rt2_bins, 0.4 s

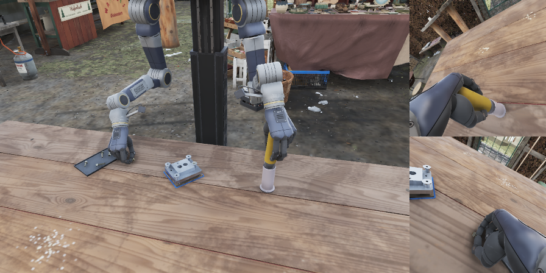R 444 -173 -5, -2 26 -97, 100 7 0, 0, tips 18 40 105, 19 55 107, 6 45 63, -10 43 56, -22 42 51. L 485 350 144, -1 -5 -100, -86 -50 4, 29, tips 15 -22 124, 23 -65 124, 6 -65 122, -10 -42 57, -21 -42 51. Base. Camera 1216 359 662, -81 -24 -54, -26 96 -4

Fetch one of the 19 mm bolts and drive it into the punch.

0 128 128 128 128 128 128 255 128 127 129 128 128 127 128 128 128 128 128 128 128 128 128 128 128 129 128 128 128 219 128 128 128 128 128 128 128 128 128 128 128 128 128 128 128 128 128 128
